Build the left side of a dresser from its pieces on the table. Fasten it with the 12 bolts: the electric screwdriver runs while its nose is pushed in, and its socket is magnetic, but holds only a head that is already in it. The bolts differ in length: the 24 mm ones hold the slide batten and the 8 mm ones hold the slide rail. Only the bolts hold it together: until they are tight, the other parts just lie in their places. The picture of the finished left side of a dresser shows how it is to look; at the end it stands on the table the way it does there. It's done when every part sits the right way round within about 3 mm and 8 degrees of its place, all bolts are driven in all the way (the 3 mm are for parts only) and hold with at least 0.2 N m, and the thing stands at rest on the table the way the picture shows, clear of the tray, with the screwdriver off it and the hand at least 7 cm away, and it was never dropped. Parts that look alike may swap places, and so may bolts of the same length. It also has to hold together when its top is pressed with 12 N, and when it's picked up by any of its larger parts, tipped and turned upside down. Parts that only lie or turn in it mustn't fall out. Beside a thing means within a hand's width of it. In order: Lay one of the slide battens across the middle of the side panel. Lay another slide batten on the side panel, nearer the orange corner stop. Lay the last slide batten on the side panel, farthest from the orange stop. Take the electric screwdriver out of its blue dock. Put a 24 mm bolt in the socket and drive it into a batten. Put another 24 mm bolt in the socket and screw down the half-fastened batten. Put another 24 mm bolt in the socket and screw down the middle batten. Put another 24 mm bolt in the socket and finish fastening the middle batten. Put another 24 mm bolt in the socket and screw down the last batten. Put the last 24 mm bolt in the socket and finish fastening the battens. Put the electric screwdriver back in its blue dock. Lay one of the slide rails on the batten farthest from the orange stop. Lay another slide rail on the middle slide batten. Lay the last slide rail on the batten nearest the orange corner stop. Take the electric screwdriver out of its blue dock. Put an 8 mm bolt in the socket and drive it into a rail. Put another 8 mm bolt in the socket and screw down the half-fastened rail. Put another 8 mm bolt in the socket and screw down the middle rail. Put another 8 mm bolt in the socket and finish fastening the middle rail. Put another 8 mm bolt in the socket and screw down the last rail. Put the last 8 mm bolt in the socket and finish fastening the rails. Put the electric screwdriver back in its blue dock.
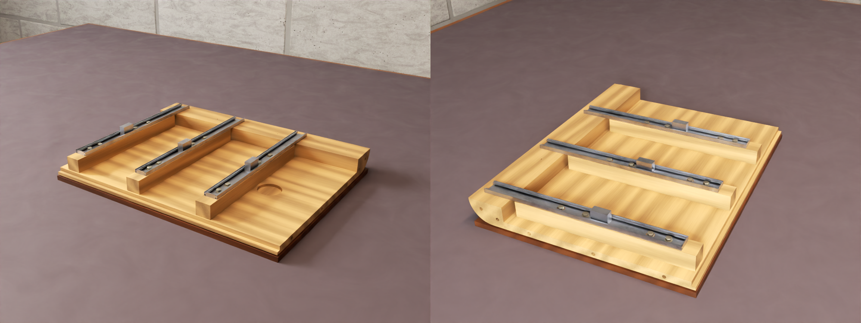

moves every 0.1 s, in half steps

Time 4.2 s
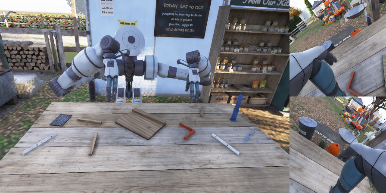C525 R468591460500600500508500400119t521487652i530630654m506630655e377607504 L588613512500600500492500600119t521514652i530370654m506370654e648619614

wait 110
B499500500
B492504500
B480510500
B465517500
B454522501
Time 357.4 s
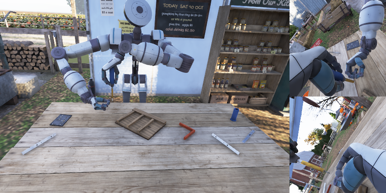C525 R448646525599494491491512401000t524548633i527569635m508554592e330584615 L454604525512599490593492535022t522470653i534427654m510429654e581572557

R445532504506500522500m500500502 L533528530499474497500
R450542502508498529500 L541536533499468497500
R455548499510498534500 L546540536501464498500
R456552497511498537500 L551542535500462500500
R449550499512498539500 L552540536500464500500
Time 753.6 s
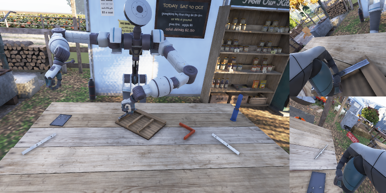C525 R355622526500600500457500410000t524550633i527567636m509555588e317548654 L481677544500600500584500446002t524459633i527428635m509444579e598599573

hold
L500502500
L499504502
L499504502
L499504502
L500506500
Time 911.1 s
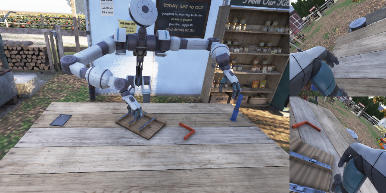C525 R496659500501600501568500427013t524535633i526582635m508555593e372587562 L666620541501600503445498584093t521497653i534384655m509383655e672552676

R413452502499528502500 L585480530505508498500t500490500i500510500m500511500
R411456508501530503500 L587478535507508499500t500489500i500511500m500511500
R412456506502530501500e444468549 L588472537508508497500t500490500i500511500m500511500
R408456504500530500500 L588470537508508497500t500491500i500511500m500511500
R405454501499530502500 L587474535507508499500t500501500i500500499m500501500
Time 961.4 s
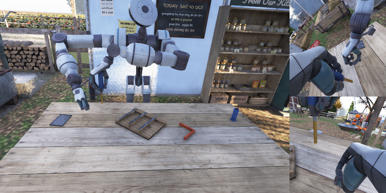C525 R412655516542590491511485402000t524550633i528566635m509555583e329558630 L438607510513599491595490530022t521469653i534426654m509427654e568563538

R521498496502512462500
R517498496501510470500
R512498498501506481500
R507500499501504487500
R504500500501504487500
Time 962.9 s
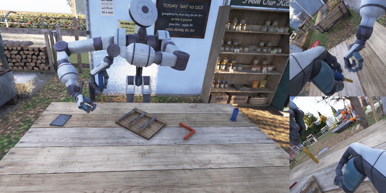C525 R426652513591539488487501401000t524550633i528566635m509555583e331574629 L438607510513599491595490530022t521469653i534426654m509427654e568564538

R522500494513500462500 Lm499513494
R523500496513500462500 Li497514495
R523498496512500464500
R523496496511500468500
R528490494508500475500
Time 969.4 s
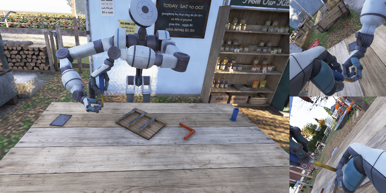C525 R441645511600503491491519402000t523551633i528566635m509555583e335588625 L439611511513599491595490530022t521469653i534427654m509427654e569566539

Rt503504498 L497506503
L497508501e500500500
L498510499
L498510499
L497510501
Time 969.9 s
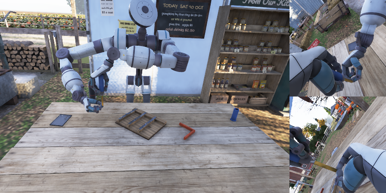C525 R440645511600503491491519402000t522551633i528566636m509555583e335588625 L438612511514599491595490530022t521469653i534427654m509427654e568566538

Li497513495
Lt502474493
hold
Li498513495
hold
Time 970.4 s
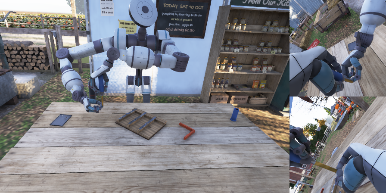C525 R440645511600503491491519402000t522551633i528566636m509555583e335588625 L438613511514599491595490530022t521470653i533427654m509428654e568566538

hold
hold
hold
hold
hold
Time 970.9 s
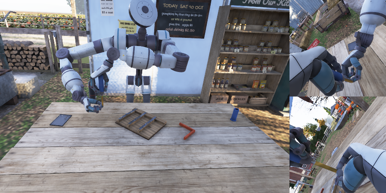C525 R440645511600503491491519402000t522551633i528566636m509555583e335588625 L438613511514599491595490530022t521470653i533427654m509428654e568566538

L503502499
L503500499
L503496497
L505492498
L505488498
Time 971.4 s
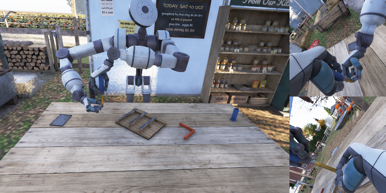C525 R441645511600503491491519402000t523551633i528566636m509555583e335588625 L439612511513599491595490530022t521470653i533427654m509428654e569566538

L503488499
Rt502502499 L502486501
Rt501502499 L502480501
L500474500
Rt500502499i501497498 L499472502
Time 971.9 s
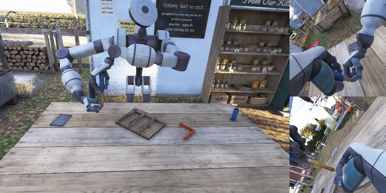C525 R441644511600503491491519402000t525552632i528565635m509555583e335587625 L439608511513599491595490530022t521470653i533427654m509428654e569564538

Rt500503499 L499480502
Ri501496498m500500498 L500488500
R500502500m500500497 L500496500
hold
R500500500
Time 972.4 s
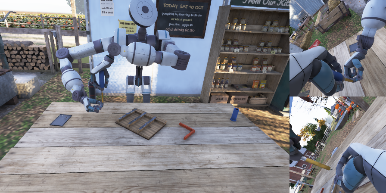C525 R441645511600503491491519402000t525552633i528565635m509555580e335588625 L439606511513599491595490530022t521470653i533427654m509428654e569563538

hold
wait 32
R491498501t500502499i500497498m500500502 L503498503500498500500
R478498502t500499500i500501499m500499506 L510496508500494500500e512492503
R466498504497498503500t499495500i499505500m500500507 L522504515500488500500
R468502505489494506500t499494501i499506500m500500506 L535516525500480500500
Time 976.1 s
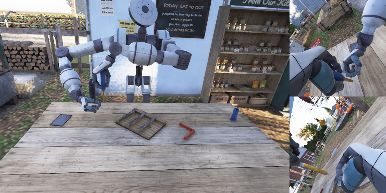C525 R436644511600504492491517402000t524550632i528568635m509555586e334585626 L442606513513599491593490535022t521470653i533427654m509428654e571562539

R480508507481488510500m500500508 L549532534500472500500
R493508508476484512500 L557534540500468500500
R501506507471482514500m500499504 L561540546501464498500e549512511
R506506507470482516500m500500502 L565546547501462498500
R505508509470482516500 L565548547501462498500
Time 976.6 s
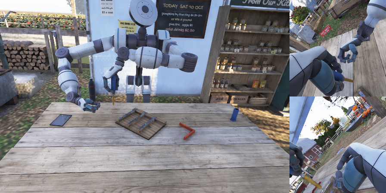C525 R434647514599516504505493400000t524546633i527571635m509554593e335586624 L457617524515599496578490562022t521470653i533427654m509428654e584567542

R505508509468482515500t501500500 L566548546501464498500
R505508509468482515500 L566548546501464496500
R505508509470482516500 L565550547501462496500e535528514
R505506509470482516500 L564546549501462498500
R505506509468480515500 L561542546501466498500i498512496
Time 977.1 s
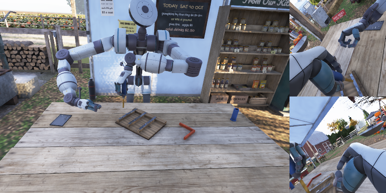C525 R436650516594532512523468408000t524546633i527571635m509554593e336589621 L474630537516599502553490584022t521470653i533427654m509428654e594576546

R506504511468480515500 L551540535501472496500
R504506510470482516500 L535540525501478496500e512522509
R503508508470482516500 L519538516501486496500i498512495
R500510506470480516500 L508534507
R496512505472478517500 L501528503
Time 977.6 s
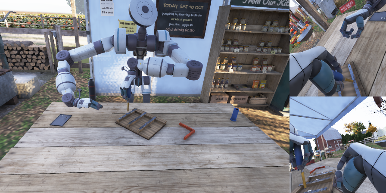C525 R436652519587547516541450423000t524546633i527571635m509554593e338591619 L481639542517598505541489590022t521470653i534427654m509428654e598582549

R490512504472476517500 L498520499
R486516507473476515500 L497514501
R483520510474474516500
R479524509476474516500
R476522506476474516500
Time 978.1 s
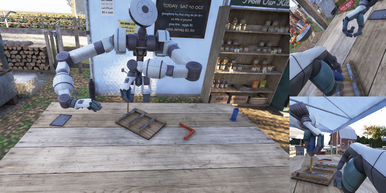C525 R431658521574564520564441451000t524546633i527571635m509554593e339593614 L480642542517598505541488590022t521470653i534427654m509428654e598585550

R476524506475474514500
R476524507475472514500
R477528510476472516500
R477526508476474516500
R477526508476474516500
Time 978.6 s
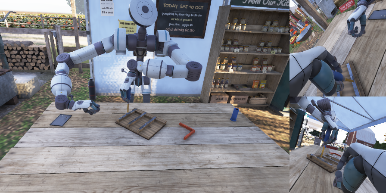C525 R424666523560577519580443481000t524546633i527571635m509554593e342595610 L480642542517598505541488590022t521470653i534427654m509428654e598585550

R477524510474472516500
R475522509476472516500
R469520507478472517500
R460516503480470518500
R452510502483468517500 Lt502473493
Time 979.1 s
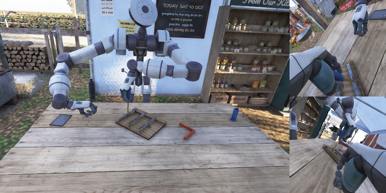C525 R415671524544588515588454513000t524546633i527571635m509554593e343594607 L480642542517598505541488590022t521470653i534427654m509428654e598585550

R444506499484468517500
R439504497486468518500
R433502495488466519500
R431500494491466518500
R429500493491466518500
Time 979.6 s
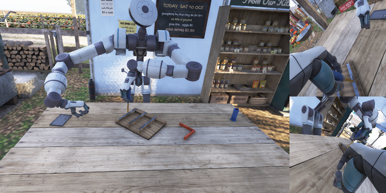C525 R400672523529595514586468541000t524546633i527571635m509554593e344593602 L480642542517598505541488590022t521469653i534427654m509428654e598585550

R429504493490466520500
R431504494490466520500
R432502492490466520500
R434500493490466520500
R436500494490466520500
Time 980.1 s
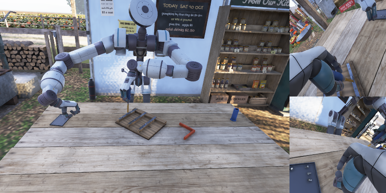C525 R379674521508599510571487569000t524546633i527571635m509554593e345591598 L480642542517598505541488590022t521469653i534427654m509428654e598585550

R445506493493472517500
R458518496495478513500
R475528499496486509500
R487528499
R498520499
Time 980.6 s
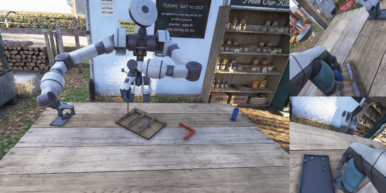C525 R371678520499600507561495579000t524546633i527571635m509554593e347591595 L480642542517598505541488590022t521469653i534427654m509428654e598585550

hold
hold
Lt503473492
R499500502
hold
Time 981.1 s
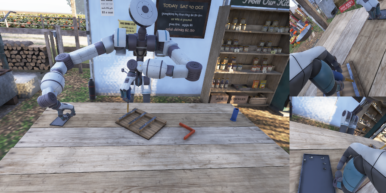C525 R371679520499600506562496579000t524546633i527571635m509554593e347591595 L480642542517598505541488590022t522469653i534427654m509428654e598585550

R500500500
hold
Lt501474492
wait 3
Lm499512495
hold
hold
Lm500512494
hold
hold
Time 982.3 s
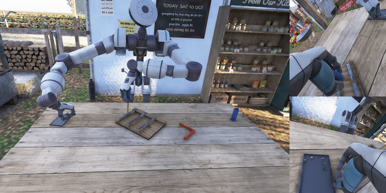C525 R371679520499600506562496579000t524546633i527571635m509554593e347591595 L480642542517598505541488590022t522469653i534426654m509427654e598585550

hold
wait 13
L500498500498500499500t500474492
L499502502497500497500
L499504502
L499506502499500497500t501474493
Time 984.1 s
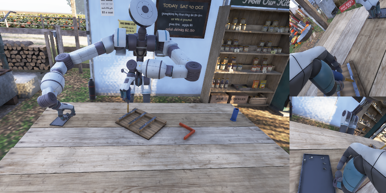C525 R371679520499600506562496579000t524546633i527571635m509554593e347591595 L480643542518598504541489591022t521469653i534426654m509427654e597585549

L500504500
L499504502
L500502500
L502502501
L502502501
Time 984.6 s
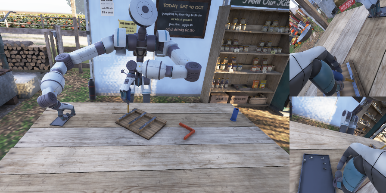C525 R371679520499600506562496579000t524546633i527571635m509554593e347591595 L481644542519598503541489591022t521469653i534426654m509427654e596585550

L502504501
L500502500
hold
hold
L500498500
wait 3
L501500498e499492497
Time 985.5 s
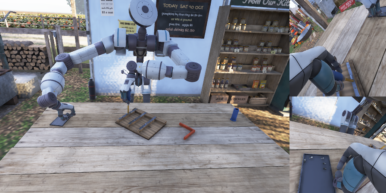C525 R371679520499600506562496579000t524546633i527571635m509554593e347591595 L481645542519598503541489591022t521469653i534426654m509427654e597586550

L500502496
hold
L500500504
L501498507
L499498504
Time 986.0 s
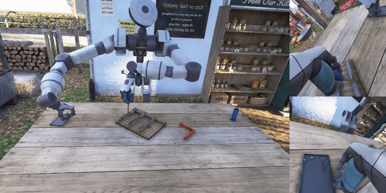C525 R371679520499600506562496579000t524546633i527571635m509554593e347591595 L481646542519598503541489591022t521469653i534427654m509427654e597585550

L493498495i497512496
L495500496
L503500499
L506500502
R500500500 L501500503
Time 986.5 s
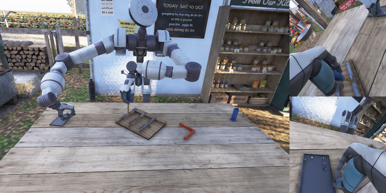C525 R371679520499600506562496579000t524546633i527571635m509554593e347591595 L481646542519598503541489591022t521469653i533426654m509427654e597585550

L496500505
L496500500
L500500496
hold
L502502501
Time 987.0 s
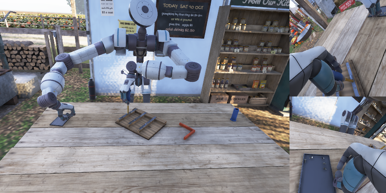C525 R371679520499600506562496579000t524546633i527571635m509554593e347591595 L480646542519598504541489591022t521469653i533426654m509427654e596586550

L500502504
L500504504
hold
hold
L501504498
hold
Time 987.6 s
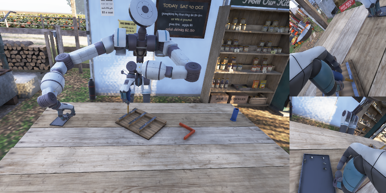C525 R371679520499600506562496579000t524546633i527571635m509554593e347591595 L480646542519598503541489591022t521469653i533427654m509427654e596586550

L500504500
hold
L500506500t502473492
hold
hold
hold
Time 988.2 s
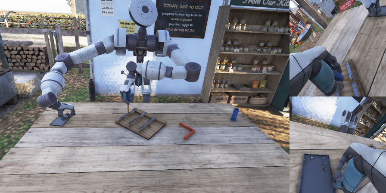C525 R371679520499600506562496579000t524546633i527571635m509554593e347591595 L480646542519598503541489591022t521469653i533427654m509427654e596586550

hold
hold
hold
L502504501m499512495
hold
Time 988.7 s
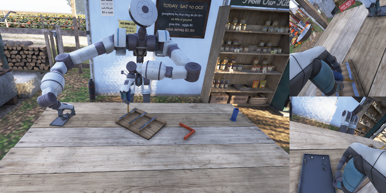C525 R371679520499600506562496579000t524546633i527571635m509554593e347591595 L480646542519598503541489591022t521469653i533426654m509427654e596586550

L502506501
hold
L500506500
hold
hold
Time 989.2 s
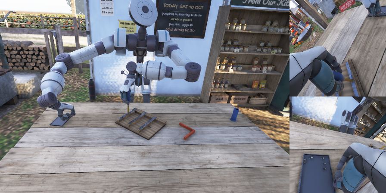C525 R371679520499600506562496579000t524546633i527571635m509554593e347591595 L480646542519598503541489591022t521469653i533426654m509427654e596586550

L500506500
hold
hold
L500506500
hold
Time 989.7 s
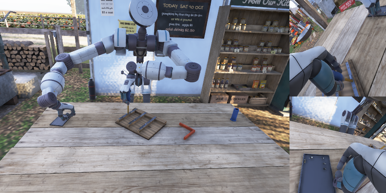C525 R371679520499600506562496579000t524546633i527571635m509554593e347591595 L480646542519598503541489591022t521469653i533426654m509427654e596586550

L502508501
hold
L502508501
hold
hold
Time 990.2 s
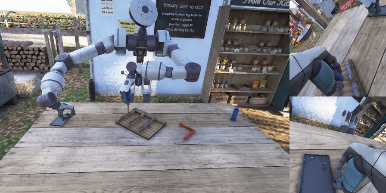C525 R371679520499600506562496579000t524546633i527571635m509554593e347591595 L480647542519598503541489591022t521469653i533426654m509427654e596587550

L500508500
hold
hold
L501508498
hold
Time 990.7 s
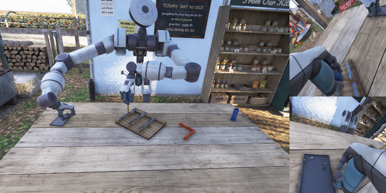C525 R371679520499600506562496579000t524546633i527571635m509554593e347591595 L480647542519598503541489591022t521469653i533427654m509427654e596587550

L500508500
L500498500
hold
hold
hold
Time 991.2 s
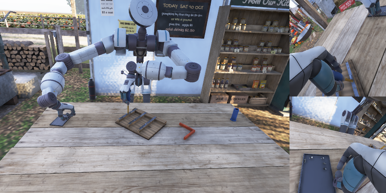C525 R371679520499600506562496579000t524546633i527571635m509554593e347591595 L480646542519598503541489591022t521469653i533426654m509427654e596586550

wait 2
Lt501473492
L502500501
L504492501
L504484501
L502480501
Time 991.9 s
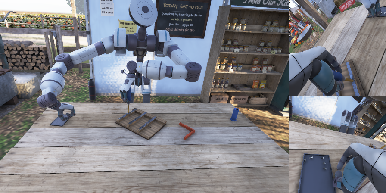C525 R371679520499600506562496579000t524546633i527571635m509554593e347591595 L481644542519598503541489591022t521469653i533426654m509427654e597586550

L501482503
L501490503
hold
hold
hold
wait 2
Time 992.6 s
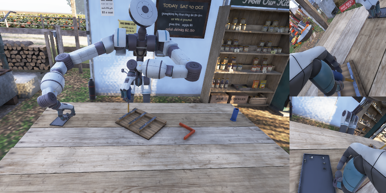C525 R371679520499600506562496579000t524546633i527571635m509554593e347591595 L481643543519598503541489591022t521469653i533426654m509427654e597585550

hold
hold
hold
hold
hold
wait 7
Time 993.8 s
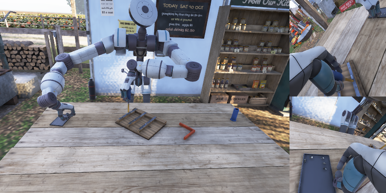C525 R371679520499600506562496579000t524546633i527571635m509554593e347591595 L481643543519598503541489591022t521469653i533426654m509427654e597585550

hold
hold
hold
hold
hold
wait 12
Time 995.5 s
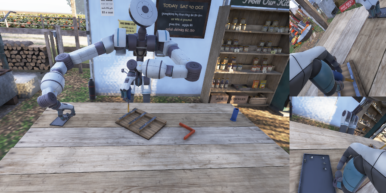C525 R371679520499600506562496579000t524546633i527571635m509554593e347591595 L481643543519598503541489591022t521469653i533426654m509427654e597585550

hold
L496500499
L495502496501502498500
L497504497
L499504497
L500504500
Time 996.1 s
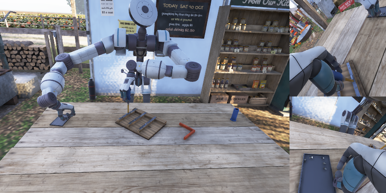C525 R371679520499600506562496579000t524546633i527571635m509554593e347591595 L480643542520598504542488590022t521469653i533426654m509427654e596585549

L499502502
L499502502
L499504502
L498506499
L498504499
